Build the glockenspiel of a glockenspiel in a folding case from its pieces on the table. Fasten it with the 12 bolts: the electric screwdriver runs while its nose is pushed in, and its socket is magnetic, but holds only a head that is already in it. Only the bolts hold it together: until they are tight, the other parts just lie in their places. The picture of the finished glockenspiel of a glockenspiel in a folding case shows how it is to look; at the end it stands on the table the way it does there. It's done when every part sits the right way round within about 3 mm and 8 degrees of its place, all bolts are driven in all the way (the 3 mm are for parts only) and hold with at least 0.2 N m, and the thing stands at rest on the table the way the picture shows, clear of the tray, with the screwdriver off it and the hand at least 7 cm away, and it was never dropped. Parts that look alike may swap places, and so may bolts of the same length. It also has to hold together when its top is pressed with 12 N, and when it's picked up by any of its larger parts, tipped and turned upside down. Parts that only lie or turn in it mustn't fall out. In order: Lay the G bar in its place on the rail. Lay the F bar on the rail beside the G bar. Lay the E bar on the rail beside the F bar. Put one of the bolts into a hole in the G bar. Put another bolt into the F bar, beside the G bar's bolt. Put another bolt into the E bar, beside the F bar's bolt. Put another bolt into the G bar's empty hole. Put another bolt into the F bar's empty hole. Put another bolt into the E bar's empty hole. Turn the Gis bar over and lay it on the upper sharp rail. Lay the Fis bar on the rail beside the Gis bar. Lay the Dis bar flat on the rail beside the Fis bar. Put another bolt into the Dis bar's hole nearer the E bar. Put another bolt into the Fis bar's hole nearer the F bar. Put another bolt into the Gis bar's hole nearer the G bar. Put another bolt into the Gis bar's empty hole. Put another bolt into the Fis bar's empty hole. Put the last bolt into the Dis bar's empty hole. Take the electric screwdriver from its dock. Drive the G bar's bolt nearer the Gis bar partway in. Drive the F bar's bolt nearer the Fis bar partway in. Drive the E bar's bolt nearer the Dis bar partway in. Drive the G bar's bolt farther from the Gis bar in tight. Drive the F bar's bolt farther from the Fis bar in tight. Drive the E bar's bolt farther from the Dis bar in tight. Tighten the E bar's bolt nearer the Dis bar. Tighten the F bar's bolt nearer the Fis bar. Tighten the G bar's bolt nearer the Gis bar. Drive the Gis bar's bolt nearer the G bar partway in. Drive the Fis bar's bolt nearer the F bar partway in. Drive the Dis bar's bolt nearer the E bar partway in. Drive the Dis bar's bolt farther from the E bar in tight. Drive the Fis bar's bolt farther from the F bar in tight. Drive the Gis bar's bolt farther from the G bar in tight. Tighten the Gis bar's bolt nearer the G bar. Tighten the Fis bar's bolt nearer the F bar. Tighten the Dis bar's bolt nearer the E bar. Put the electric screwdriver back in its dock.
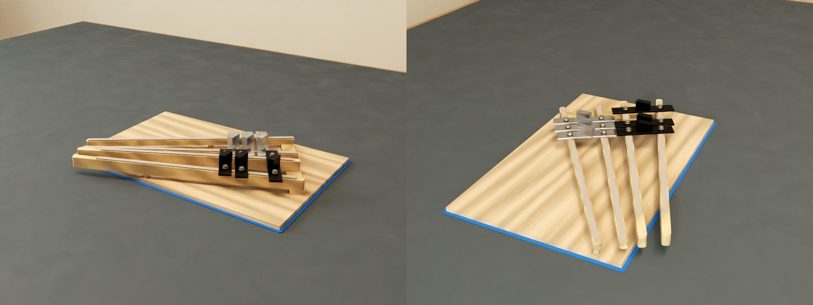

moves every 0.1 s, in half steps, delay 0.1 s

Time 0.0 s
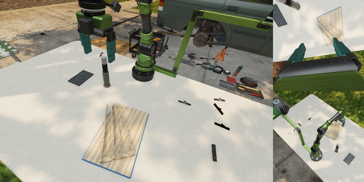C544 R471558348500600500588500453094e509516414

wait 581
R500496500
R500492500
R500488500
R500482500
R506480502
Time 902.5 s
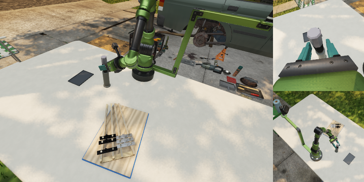C544 R459605405430550551559500581050e517513418

R500500500500500500463
hold
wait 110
R500494500
R500484500
R500470500
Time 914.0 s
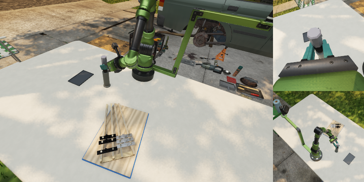C544 R459604405430551551559500581029e517513419

R500458500
R500448500
R500442497
R500440497
R498440499
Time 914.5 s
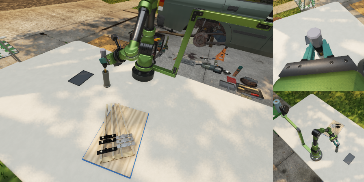C544 R459593405431551551559500581029e520511429

R497442500
R498444496
R494452482502496501500
R490462464502492501500
R489476443499488502500
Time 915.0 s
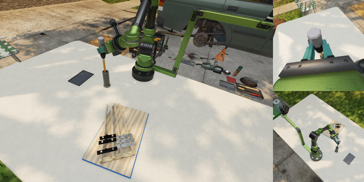C544 R459578403430551550558499581029e522510437

R492486425499484502500
R507492417500480500500
R527496414500476500500
R545500416500474500500
R556500419500474500500
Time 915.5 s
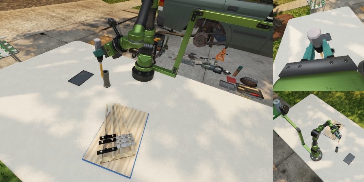C544 R460574383423551539545500590029e521511429

R554500415500476500500
R546502412500476500500
R539504408500478500500
R533508406500482500500
R530514404500484500500
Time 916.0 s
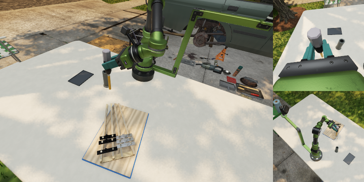C544 R473575360416551520523500597029e522513419

R528518403498484499500
R530522404498484499500
R528526405499486502500
R528530405499486502500
R529532408500488500500
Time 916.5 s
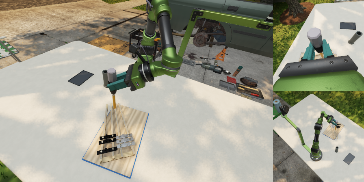C544 R482580333414551508510500600029e523521400

R525532416500490500500
R520532429500492500500
R512532449500492500500
R507532468
R502530484
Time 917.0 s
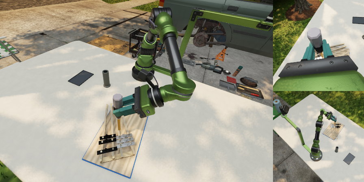C544 R488589313414551501501499600029e526533384

R501524496
R500516500
R500510500
hold
hold
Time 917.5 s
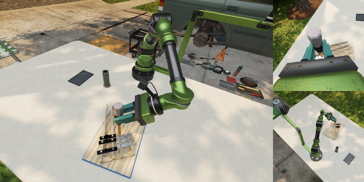C544 R488595311414551500500499600029e526536381

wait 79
R498500499
R496502499500500497500
R490504497501500496500
R485504496502500494500
R484506495502500491500
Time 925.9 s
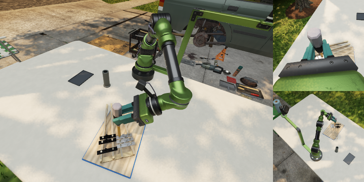C544 R487596310415553500500499600029e525536381

R485506493503500490500
R487506495503500492500
R491504498
R496502499501500498500
hold
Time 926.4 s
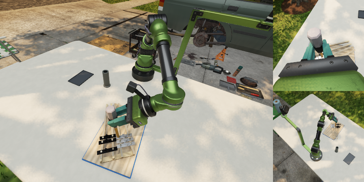C544 R484598309419559502500497600029e522537381

hold
hold
Re522496504
Re522496504
Re518496504
hold
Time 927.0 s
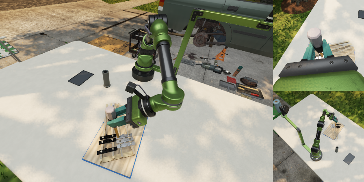C544 R483598309419559502500496600029e522537380

hold
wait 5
R502500501
R503502502
R503504502
R502504501
